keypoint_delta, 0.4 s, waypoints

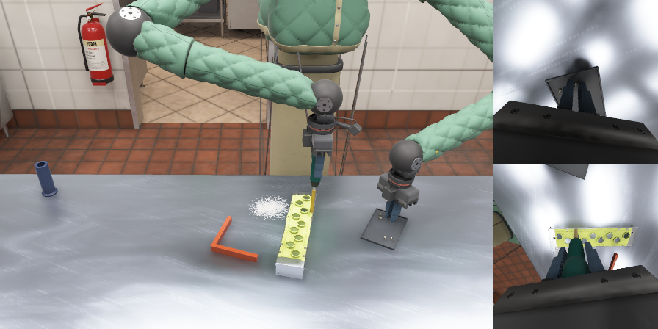R 187 680 983, 0 100 -1, -1 -1 -100, 34. L 423 862 1001, -1 100 -1, 50 0 -86, 11. Base. Camera 877, 0 56 83, 100 0 0

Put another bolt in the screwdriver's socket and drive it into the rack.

R500506500500500466500500534 L494500495500500502500500502 B500500500
